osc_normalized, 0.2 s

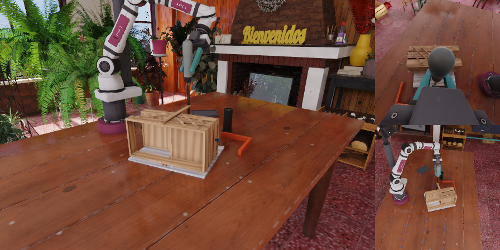R 367 119 293, 17 -62 -77, -97 -26 0, 29. Camera 954 -446 395, -67 65 -36, 69 72 -1

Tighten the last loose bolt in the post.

[0.000, 0.001, -0.003, 0.000, 0.000, 0.000, 0.99]
